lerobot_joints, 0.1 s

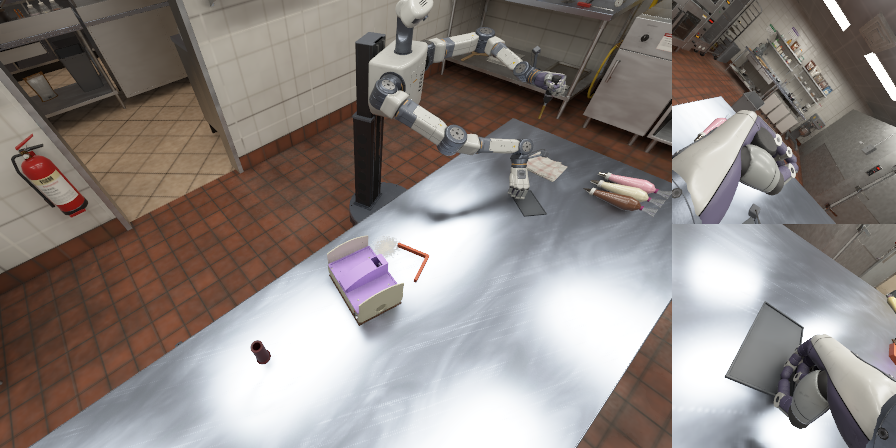R joints 68 4 -81 43 33 -87 106, 701 -126 -2, 0 1 -100, 47 -88 0, 0, tips 17 38 105, 19 52 107, 7 44 71, -10 40 64, -21 39 57. L joints 90 55 -97 98 -53 -11 -128, 684 139 381, 30 -95 3, -95 -30 -5, 0, tips 18 -31 123, 21 -40 122, 5 -34 117, -10 -39 74, -22 -38 72. Torso joints 652. Base. Camera 626 -1421 1075, -39 54 -75, 85 52 -7
{"right_j1.pos": 67.6, "right_j2.pos": 3.6, "right_j3.pos": -81.4, "right_j4.pos": 42.9, "right_j5.pos": 33.4, "right_j6.pos": -87.3, "right_j7.pos": 106.3, "right_grip.pos": 0, "right_thumb_x.pos": 17.3, "right_thumb_y.pos": 38.3, "right_thumb_z.pos": 105.5, "right_index_x.pos": 19.2, "right_index_y.pos": 52.0, "right_index_z.pos": 106.9, "right_middle_x.pos": 6.6, "right_middle_y.pos": 43.5, "right_middle_z.pos": 71.2, "right_ring_x.pos": -10.0, "right_ring_y.pos": 40.3, "right_ring_z.pos": 63.7, "right_little_x.pos": -21.5, "right_little_y.pos": 39.2, "right_little_z.pos": 57.5, "left_j1.pos": 90.5, "left_j2.pos": 55.3, "left_j3.pos": -96.6, "left_j4.pos": 97.8, "left_j5.pos": -53.4, "left_j6.pos": -11.4, "left_j7.pos": -128.3, "left_grip.pos": 0, "left_thumb_x.pos": 17.6, "left_thumb_y.pos": -31.4, "left_thumb_z.pos": 122.7, "left_index_x.pos": 21.2, "left_index_y.pos": -40.2, "left_index_z.pos": 121.8, "left_middle_x.pos": 4.7, "left_middle_y.pos": -33.8, "left_middle_z.pos": 117.5, "left_ring_x.pos": -9.8, "left_ring_y.pos": -39.0, "left_ring_z.pos": 73.8, "left_little_x.pos": -22.0, "left_little_y.pos": -37.5, "left_little_z.pos": 72.1, "t1.pos": 651.5, "forward.pos": 0.0, "left.pos": 0.0, "turn_left.pos": 0.0}

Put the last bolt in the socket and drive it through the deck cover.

{"right_j1.pos": 67.5, "right_j2.pos": 3.6, "right_j3.pos": -81.5, "right_j4.pos": 42.8, "right_j5.pos": 33.4, "right_j6.pos": -87.2, "right_j7.pos": 106.3, "right_grip.pos": 0, "right_thumb_x.pos": 17.2, "right_thumb_y.pos": 38.2, "right_thumb_z.pos": 105.2, "right_index_x.pos": 19.1, "right_index_y.pos": 51.8, "right_index_z.pos": 106.7, "right_middle_x.pos": 6.6, "right_middle_y.pos": 43.4, "right_middle_z.pos": 70.8, "right_ring_x.pos": -10.1, "right_ring_y.pos": 41.1, "right_ring_z.pos": 62.8, "right_little_x.pos": -21.3, "right_little_y.pos": 39.9, "right_little_z.pos": 56.6, "left_j1.pos": 91.1, "left_j2.pos": 55.3, "left_j3.pos": -97.1, "left_j4.pos": 97.8, "left_j5.pos": -53.0, "left_j6.pos": -11.3, "left_j7.pos": -128.6, "left_grip.pos": 0, "left_thumb_x.pos": 21.0, "left_thumb_y.pos": -48.8, "left_thumb_z.pos": 117.4, "left_index_x.pos": 15.5, "left_index_y.pos": -24.9, "left_index_z.pos": 112.1, "left_middle_x.pos": 4.7, "left_middle_y.pos": -32.8, "left_middle_z.pos": 117.0, "left_ring_x.pos": -10.0, "left_ring_y.pos": -39.8, "left_ring_z.pos": 66.2, "left_little_x.pos": -21.5, "left_little_y.pos": -39.5, "left_little_z.pos": 59.7, "t1.pos": 651.5, "forward.pos": 0.0, "left.pos": -0.2, "turn_left.pos": 0.0}
